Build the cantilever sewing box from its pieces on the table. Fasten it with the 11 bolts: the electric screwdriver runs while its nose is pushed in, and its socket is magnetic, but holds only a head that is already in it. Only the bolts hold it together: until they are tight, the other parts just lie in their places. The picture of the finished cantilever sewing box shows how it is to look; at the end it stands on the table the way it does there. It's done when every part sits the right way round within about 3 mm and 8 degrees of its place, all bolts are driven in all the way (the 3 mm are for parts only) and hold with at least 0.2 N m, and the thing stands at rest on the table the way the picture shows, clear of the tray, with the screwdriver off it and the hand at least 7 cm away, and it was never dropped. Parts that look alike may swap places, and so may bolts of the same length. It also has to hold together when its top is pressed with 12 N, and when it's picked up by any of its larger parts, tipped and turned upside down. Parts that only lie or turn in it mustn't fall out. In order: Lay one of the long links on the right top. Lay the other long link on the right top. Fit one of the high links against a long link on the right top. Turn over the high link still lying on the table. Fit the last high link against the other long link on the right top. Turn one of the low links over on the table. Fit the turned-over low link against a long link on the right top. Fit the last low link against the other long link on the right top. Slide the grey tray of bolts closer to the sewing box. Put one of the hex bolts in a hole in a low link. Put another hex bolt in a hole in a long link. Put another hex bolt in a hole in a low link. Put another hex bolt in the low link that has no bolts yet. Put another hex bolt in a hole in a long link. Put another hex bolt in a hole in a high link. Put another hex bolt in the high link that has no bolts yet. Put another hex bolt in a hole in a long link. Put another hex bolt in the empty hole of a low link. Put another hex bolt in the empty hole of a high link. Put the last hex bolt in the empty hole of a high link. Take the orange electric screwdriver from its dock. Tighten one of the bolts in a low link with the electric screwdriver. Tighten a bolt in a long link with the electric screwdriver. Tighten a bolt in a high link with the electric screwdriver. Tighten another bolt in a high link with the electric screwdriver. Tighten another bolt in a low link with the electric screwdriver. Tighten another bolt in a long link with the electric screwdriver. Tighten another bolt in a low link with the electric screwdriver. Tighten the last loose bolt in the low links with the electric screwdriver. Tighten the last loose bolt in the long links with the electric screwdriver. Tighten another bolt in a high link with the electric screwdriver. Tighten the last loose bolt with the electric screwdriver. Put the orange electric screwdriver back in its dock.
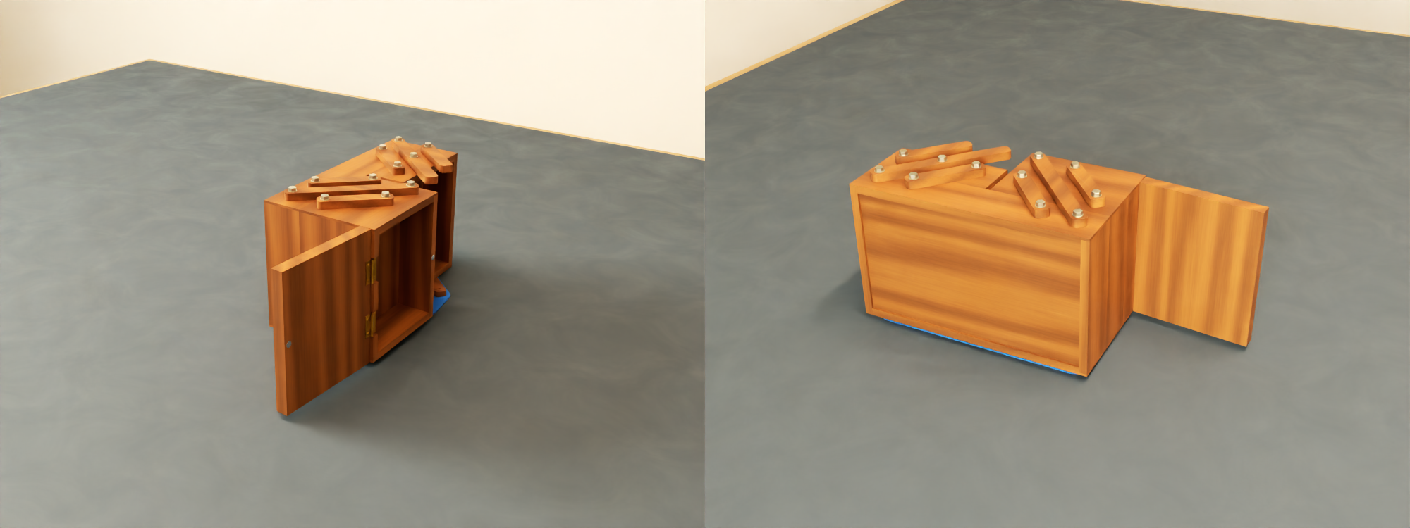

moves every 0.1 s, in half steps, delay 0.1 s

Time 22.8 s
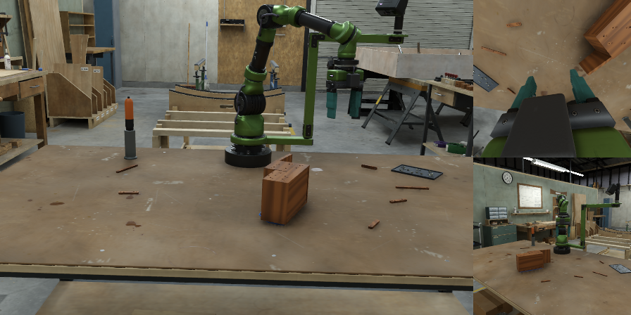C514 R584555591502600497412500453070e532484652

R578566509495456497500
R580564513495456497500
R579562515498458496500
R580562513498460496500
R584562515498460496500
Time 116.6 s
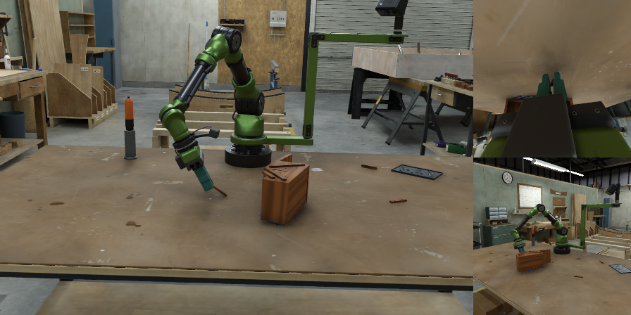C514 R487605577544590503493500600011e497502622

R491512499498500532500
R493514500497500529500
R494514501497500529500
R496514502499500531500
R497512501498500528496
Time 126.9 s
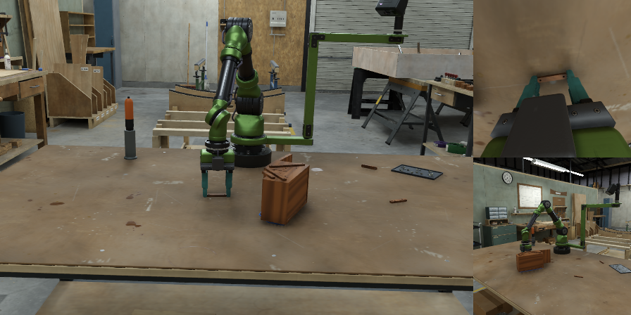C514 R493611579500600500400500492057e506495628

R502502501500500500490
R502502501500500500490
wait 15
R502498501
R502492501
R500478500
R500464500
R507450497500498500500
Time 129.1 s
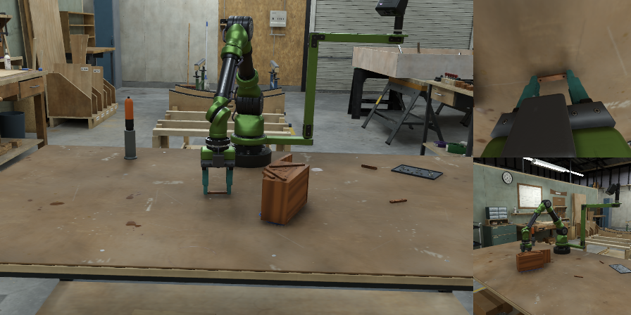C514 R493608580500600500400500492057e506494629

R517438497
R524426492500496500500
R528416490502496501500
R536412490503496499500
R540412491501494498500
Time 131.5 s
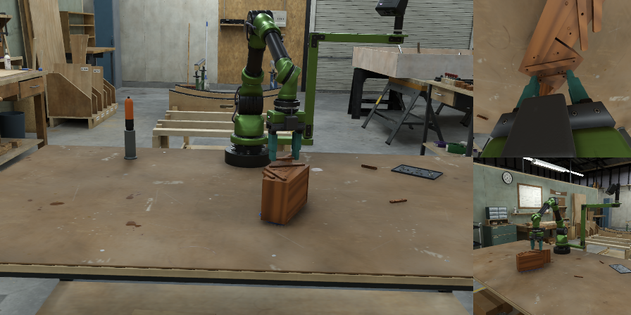C514 R539580568500600500404500471057e522489636

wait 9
R500504500
R501508498
R501508498
R500508500
R500506500
R500506500
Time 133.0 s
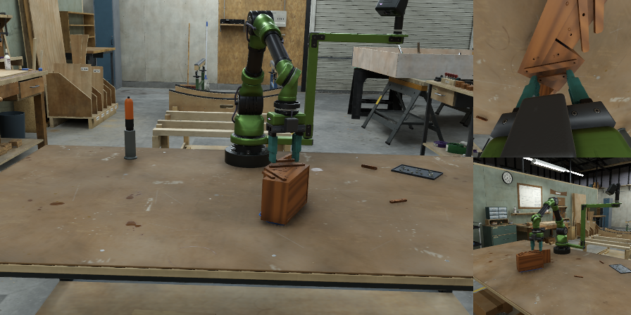C514 R539581567500600500404500471057e522490635

R500504500
R500504500
R500504500
R500504500
R500504500
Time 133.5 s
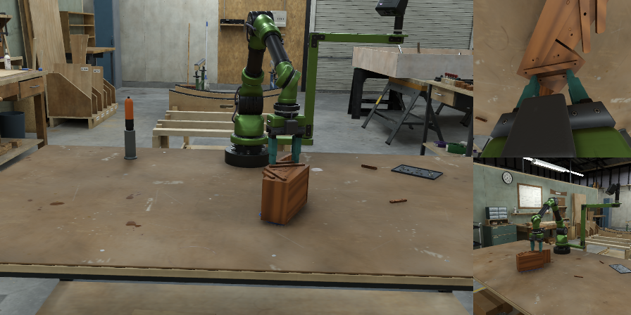C514 R539582567500600500404500471057e522490635

R500504500
hold
R500506500
hold
R500504500
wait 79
R500502500
R500500500500500500514
R500500500500500500507
hold
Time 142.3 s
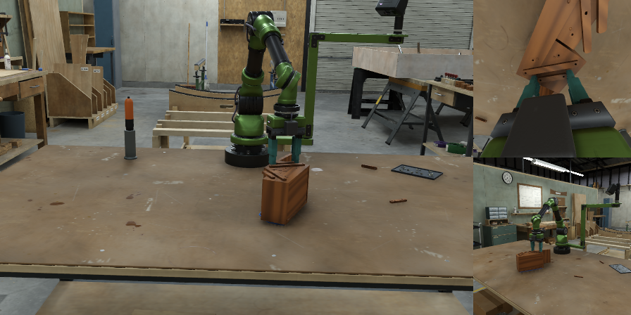C514 R539583567500600500404500471057e522490635

hold
hold
hold
R500498500
R500490500
R503480499500498500500
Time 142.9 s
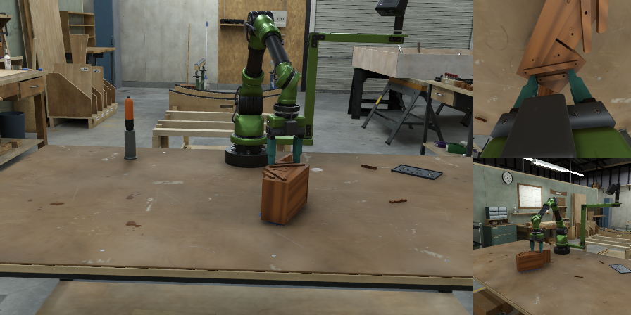C514 R539582568500600500404500471064e522490635

R511470498498492499500
R526466498497482498487
R553470497494464498500
R577480497494446498500
R598488498493434496500
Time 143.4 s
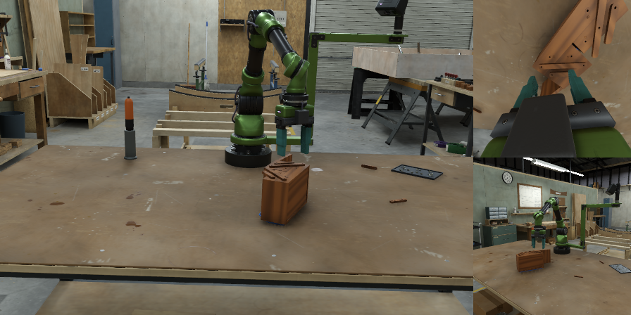C514 R547575567502600497412500453058e523489637

R608492501493428493500
R613494504494426491500
R612498506494428491500
R612500506495432489500
R612506506497436491500
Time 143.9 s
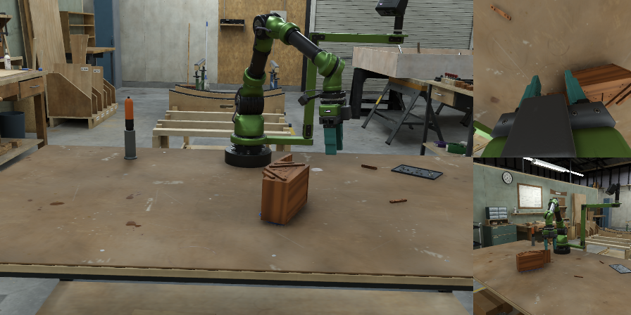C514 R575573568511599496459501409051e528492633

R606520507498440492500
R601538508498444492500
R591556511498450492500
R581568512500456493500
R571576512500462493500
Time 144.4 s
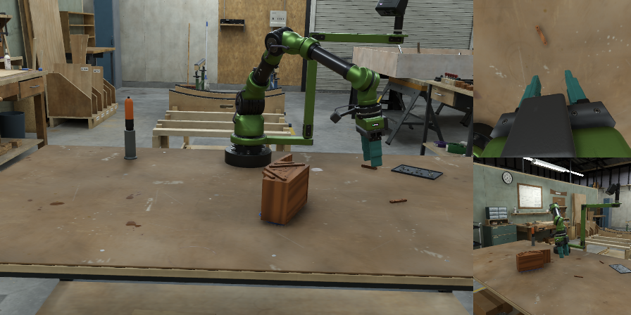C514 R602583570519598503511501401051e537503622

R564578512502466494500
R555572511501472496500
R542562509501478496500
R525548505499486497500
R513536502
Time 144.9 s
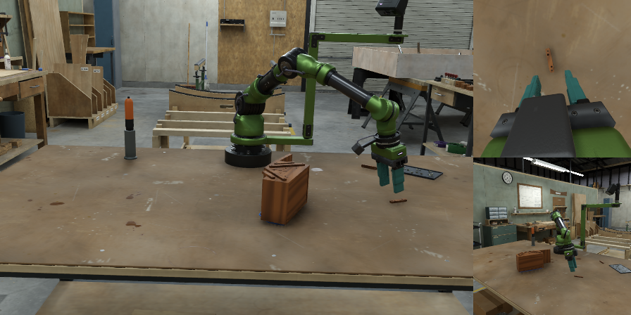C514 R616601573521597510537501407051e547518613

R506518502
R500506500500500500500
hold
hold
hold
hold
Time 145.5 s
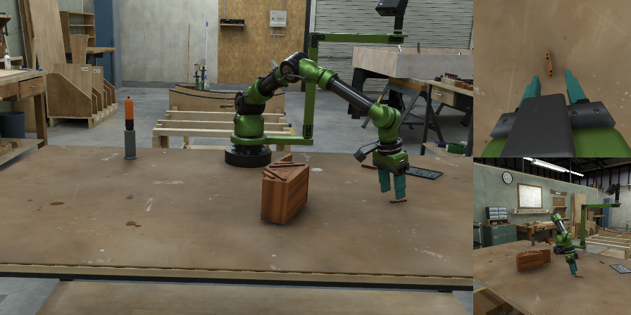C514 R617605573521597510538501408051e549521612

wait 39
R500500500500500500497
R502500501503500492496
R502500504508500481508
R502502504514500468500
R505506503519500457497
R505508503520502453500
R507506504520502453500
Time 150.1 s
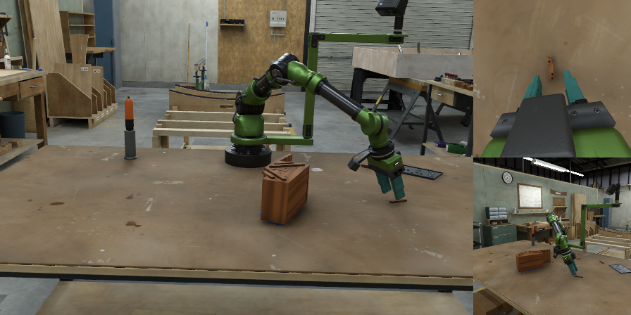C514 R618606574541589519539501408047e539523607

R505510503516502462508
R502518501508502477500
R502518501503500488500
R502510501501500496497
hold
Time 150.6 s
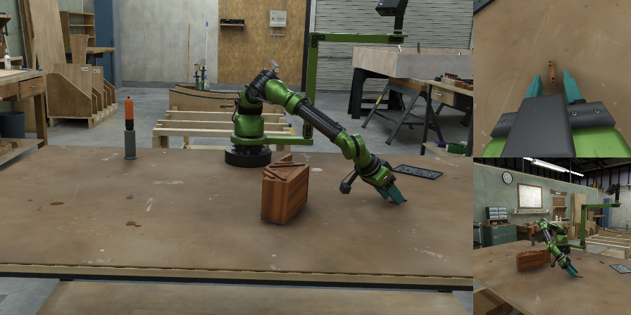C514 R619609574565571527538501407045e525534599

hold
hold
R500502500500500500497
hold
R500502500502500501497
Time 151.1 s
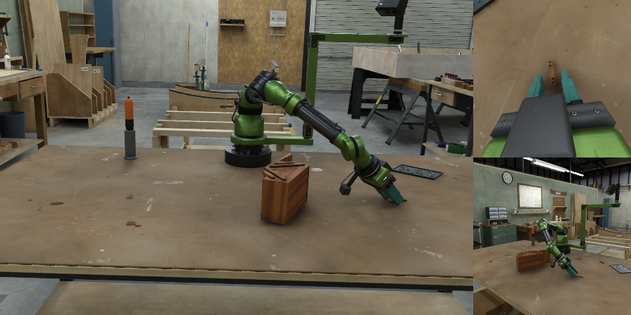C514 R619609574565571527538500407037e525534599

hold
R500502500500500500497
hold
R499502502500500500497
hold
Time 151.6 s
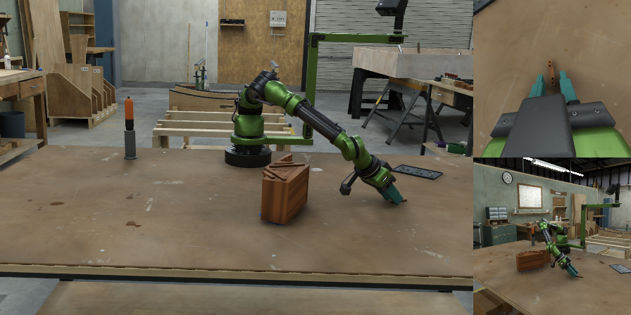C514 R619609574565571527538501407029e525534599

R499502502500500500497
hold
R500502500502500501497
hold
R500502500500500500497
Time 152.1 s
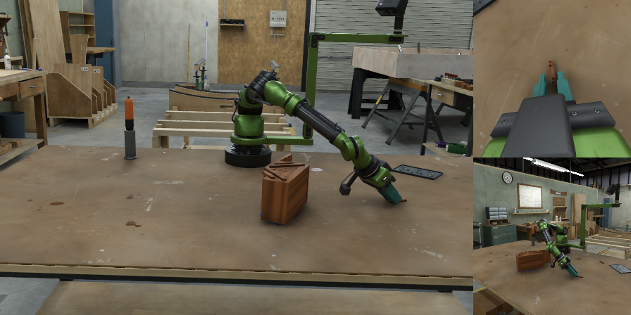C514 R619609574565571527537501407022e525534599

hold
R502502501500500500497
hold
R501502503502500501497
hold
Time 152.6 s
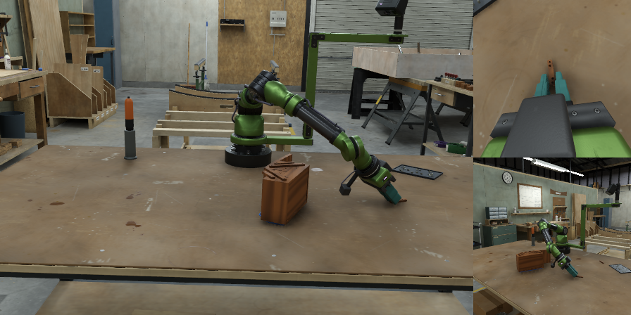C514 R619609574565571527537501407014e525534599

R501502503500500500497
hold
R500502500500500500497
hold
hold
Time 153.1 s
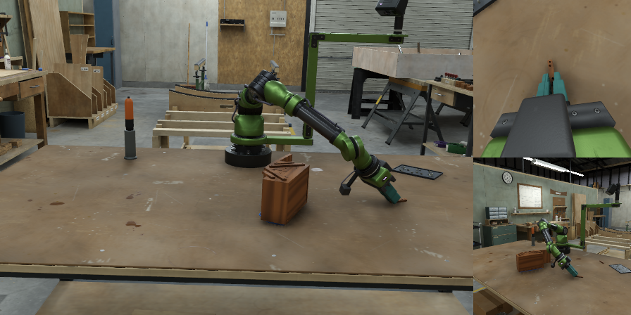C514 R619609574565571527537501407011e525534599

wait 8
R500500500499500502500
R500490500495498511500
R500478500493498522500
R498464499489500531500
R492460497483500539500
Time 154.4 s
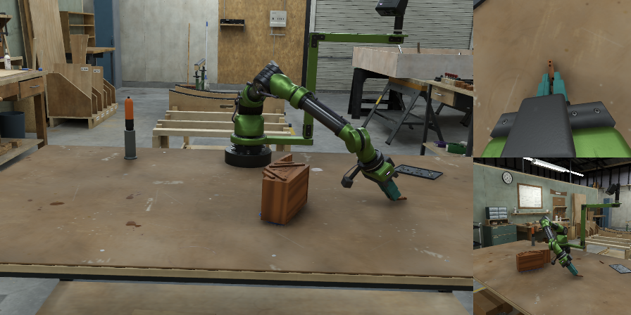C514 R619606574557578525538501407011e529530601

R481464489480500547500
R467472480480500551500
R453480473479500553500
R440484467479500553500
R431486463479500553500
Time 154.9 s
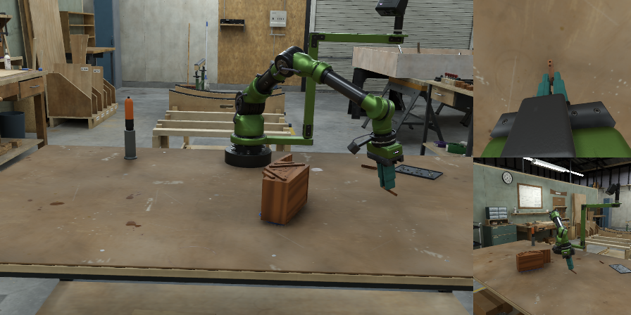C514 R609598569512599506537501407011e547516614

R428486461477500555500
R426490460477500555500
R424494458477500555500
R428498461479500556500
R435498464480500554500
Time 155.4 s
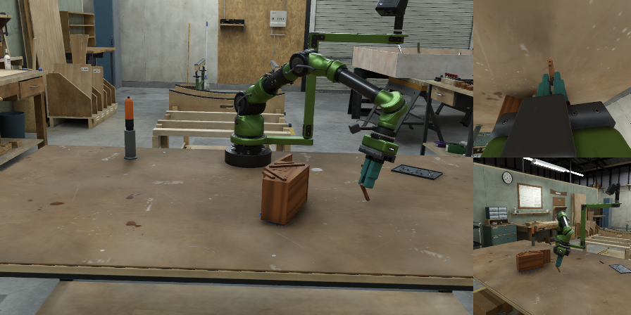C514 R591595559468594488536500407011e556518619

R445502470480498554500
R458506476479498553500
R476516486480500551500
R488524492481500545500
R499526497484500538500
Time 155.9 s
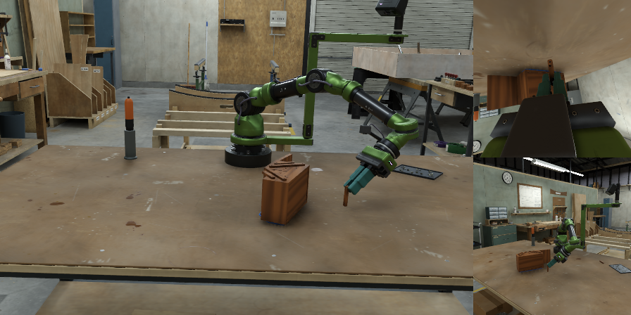C514 R581597553427562471536500407011e572536622

R506522502488500528500
R511518505496500509500
R512514503504500491500
R514508505510500478500
R514508507512500472500
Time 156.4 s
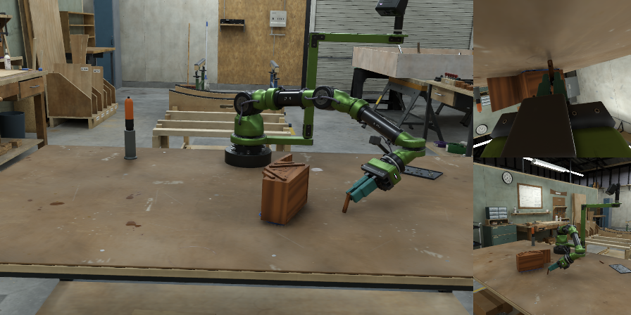C514 R583601553423556470536500407011e576545623

R516510508512500472500
R516512508512500472500
R514512507513500470500
R513512506513498470500
R511512505513500470500
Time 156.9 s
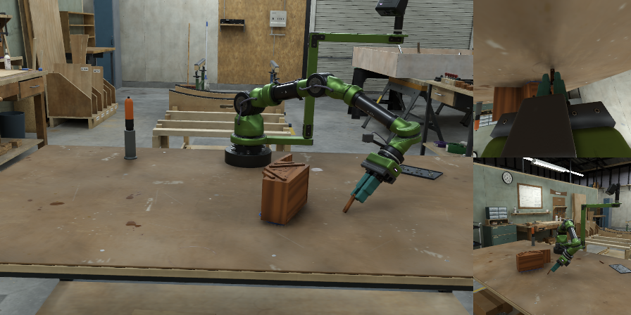C514 R587603555441577477537500407011e570534621

R511514505513500470500
R509514504512500472500
R511514505512500472500
R511512502513500470500
R509514504513500470500
